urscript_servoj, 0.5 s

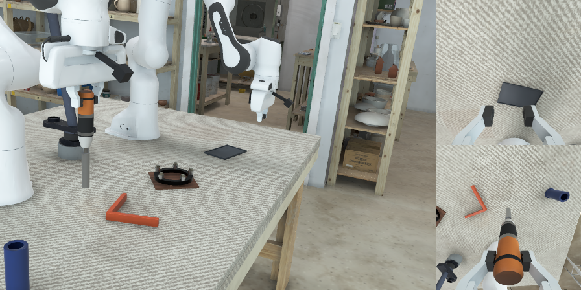R joints -8 -35 -9 153 -6 62 -6, 397 -469 328, 0 1 -100, -12 -99 -1, 32. L joints -51 9 46 141 -12 33 5, 540 390 153, 0 0 -100, 0 -100 0, 38. Camera 952 -1217 528, -32 90 -29, 93 36 9
servoj([-0.1400, -0.6147, -0.1655, 2.6619, -0.1018, 1.0877, -0.1047]) # right
rq_move(154) # right
servoj([-0.8882, 0.1587, 0.8057, 2.4618, -0.2145, 0.5786, 0.0900]) # left
rq_move(134) # left

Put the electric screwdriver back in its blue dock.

servoj([-0.2718, -0.4331, -0.2969, 2.4811, -0.1388, 1.0766, -0.0982]) # right
rq_move(251) # right
servoj([-0.8853, 0.1599, 0.8043, 2.4610, -0.2168, 0.5795, 0.0936]) # left
rq_move(128) # left
